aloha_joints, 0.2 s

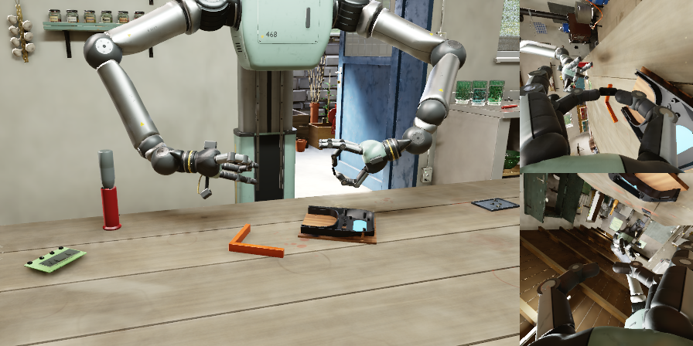R joints 40 67 -111 97 44 42 -64, 406 -192 935, 42 91 0, -79 36 -50, 18, tips 0 -19 129, 23 100 131, 0 17 130, -23 98 133. L joints 59 44 -97 88 -39 43 22, 393 47 898, -37 -84 -39, 14 36 -92, 20, tips 0 21 129, 23 -82 143, 0 -16 129, -23 -82 143. Torso joints 831. Base. Camera 1482 -482 1211, -93 27 -26, 28 96 0
[1.025, 0.761, -1.693, 1.533, -0.680, 0.757, 0.382, 0.16, 0.000, 0.021, 0.129, 0.023, -0.082, 0.143, 0.000, -0.016, 0.129, -0.023, -0.082, 0.143, 0.694, 1.173, -1.932, 1.697, 0.762, 0.738, -1.110, 0.14, 0.000, -0.019, 0.129, 0.023, 0.100, 0.131, 0.000, 0.017, 0.130, -0.023, 0.098, 0.133, 0.831, 0.000, 0.000, 0.000]

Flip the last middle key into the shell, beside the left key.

[1.045, 0.749, -1.675, 1.545, -0.733, 0.664, 0.509, 0.04, 0.000, 0.018, 0.127, 0.023, -0.082, 0.143, 0.000, -0.012, 0.127, -0.023, -0.082, 0.143, 0.695, 1.174, -1.882, 1.608, 0.776, 0.798, -1.019, 0.14, 0.000, -0.019, 0.129, 0.023, 0.104, 0.128, 0.000, 0.017, 0.130, -0.023, 0.102, 0.129, 0.831, 0.000, 0.000, 0.000]
